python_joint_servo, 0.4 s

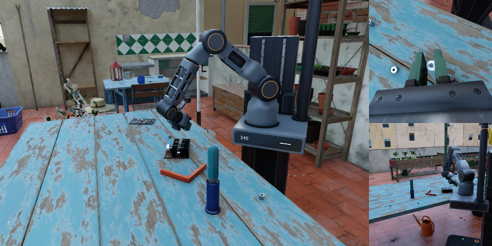R joints 54 43 106 -34 74 -22, 179 -334 850, -76 12 -63, 15 99 0, 16. Torso joints 472. Base. Camera 1260 193 1277, -85 -42 -32, -44 90 -3
arm.servo_j([0.939, 0.751, 1.855, -0.602, 1.293, -0.384])
arm.gripper.move(0.016)
torso.move(0.472)
base.move(0.000, 0.000, 0.000)

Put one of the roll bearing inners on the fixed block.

arm.servo_j([0.785, 0.780, 1.756, -0.518, 1.377, -0.378])
arm.gripper.move(0.009)
base.move(0.000, 0.000, -0.001)
